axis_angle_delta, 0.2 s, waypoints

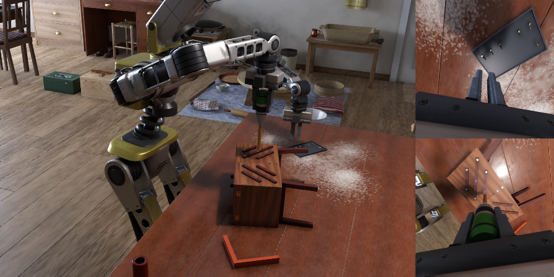R 411 6 335, 0 0 -100, 100 0 0, 37. L 395 414 73, 0 0 -100, 97 23 0, 12. Base. Camera 987 -1352 885, -45 79 -41, 86 50 2

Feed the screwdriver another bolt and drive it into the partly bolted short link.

right position: 0.0 0.0 0.1; gripper: 0.0
left position: -0.1 0.8 -0.7; rotation: 0.00 0.00 1.00 14.6
